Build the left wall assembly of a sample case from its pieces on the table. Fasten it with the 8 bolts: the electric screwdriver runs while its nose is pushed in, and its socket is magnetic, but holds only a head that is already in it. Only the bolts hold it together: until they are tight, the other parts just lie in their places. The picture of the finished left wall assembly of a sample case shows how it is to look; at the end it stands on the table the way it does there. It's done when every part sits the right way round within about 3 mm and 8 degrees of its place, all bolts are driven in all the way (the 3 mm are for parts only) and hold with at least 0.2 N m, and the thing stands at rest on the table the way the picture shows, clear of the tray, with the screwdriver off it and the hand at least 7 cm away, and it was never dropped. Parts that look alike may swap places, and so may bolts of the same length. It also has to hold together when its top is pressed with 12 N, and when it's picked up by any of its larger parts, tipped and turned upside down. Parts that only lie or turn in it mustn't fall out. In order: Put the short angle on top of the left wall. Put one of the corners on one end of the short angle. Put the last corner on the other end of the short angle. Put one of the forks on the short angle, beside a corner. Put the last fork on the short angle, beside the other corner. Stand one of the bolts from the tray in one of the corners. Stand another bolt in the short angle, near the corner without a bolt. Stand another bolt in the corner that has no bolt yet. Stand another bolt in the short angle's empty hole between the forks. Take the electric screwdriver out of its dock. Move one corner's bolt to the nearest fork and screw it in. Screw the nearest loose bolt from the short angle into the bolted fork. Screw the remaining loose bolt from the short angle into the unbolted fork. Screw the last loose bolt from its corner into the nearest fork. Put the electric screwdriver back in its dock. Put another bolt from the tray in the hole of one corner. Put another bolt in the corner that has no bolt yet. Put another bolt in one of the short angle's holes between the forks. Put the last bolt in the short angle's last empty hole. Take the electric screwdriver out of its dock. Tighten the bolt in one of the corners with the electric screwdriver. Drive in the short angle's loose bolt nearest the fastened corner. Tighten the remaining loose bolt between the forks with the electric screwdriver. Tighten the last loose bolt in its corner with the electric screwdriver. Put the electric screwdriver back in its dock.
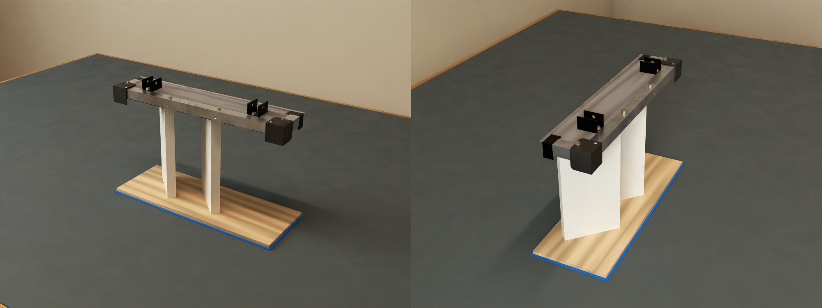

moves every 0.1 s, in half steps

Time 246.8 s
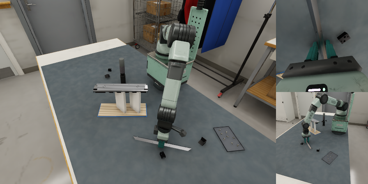C540 R532679357499600498477498403029e546556406

hold
hold
R500502500
R500500500
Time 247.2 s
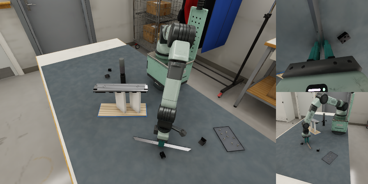C540 R532679357499600498477498403019e546556406

R500496500
R500494500
R500494500
R500496500
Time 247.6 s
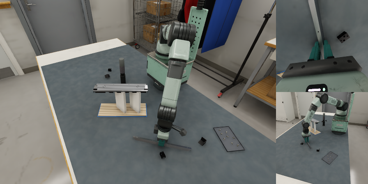C540 R532678357499600498477498403017e546555406

R500496500
R500496500
R500498500500500500495
hold
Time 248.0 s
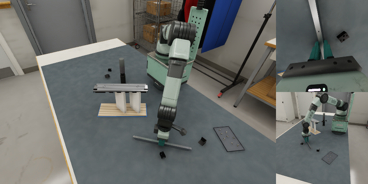C540 R532678357499600498477498403016e546555407

hold
hold
R500498500
R500496500
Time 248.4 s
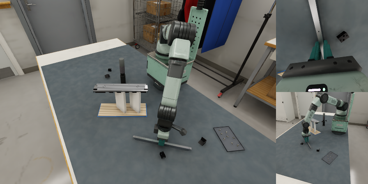C540 R532677357499600498477498403015e546554407

R499490499
R500484500
R500476500
R501472499
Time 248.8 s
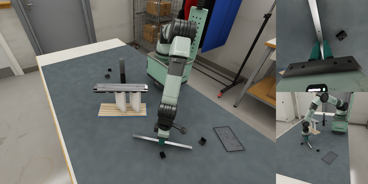C540 R532674357499600498477498403014e546552407

R500472500
hold
R500494500
hold
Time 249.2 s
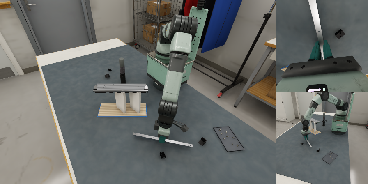C540 R532671357499600498477498403015e546549408

hold
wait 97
R500496503500498500500
R498490507500494500500
R492478515500488500500
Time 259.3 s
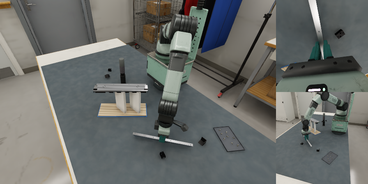C540 R532670357499600498479498402015e546548409

R486464523500482500500
R481448533500472500500
R478434541500464500500
R476430546500460500500
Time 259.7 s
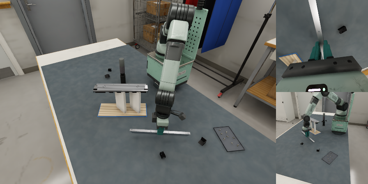C540 R528660364500600497497497400015e542538415

R478434547500460500500
R478438547500460500500
R478440547500460500500
R478442547500460500500
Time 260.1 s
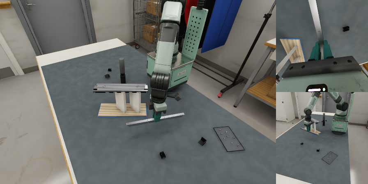C540 R524647373501600497526497404015e536525425

R479446546500460500500
R481448544499460501500
R481448544499460501500
R481450541499460501500
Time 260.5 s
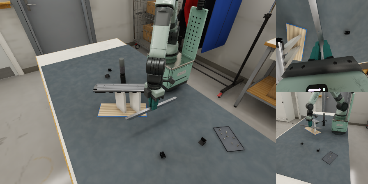C540 R519635383501600496553496415015e532515437

R482452540500460500500
R482454540500460500500
R482454540499460501500
R482458537499460501500
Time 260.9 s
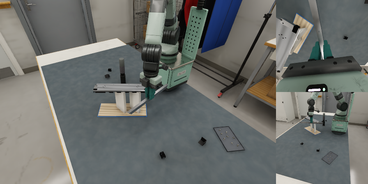C540 R516626391502600495575495434015e529508448

R482460537500458503500
R481464536500460503500
R481466536499460501500
R481470536499460501500
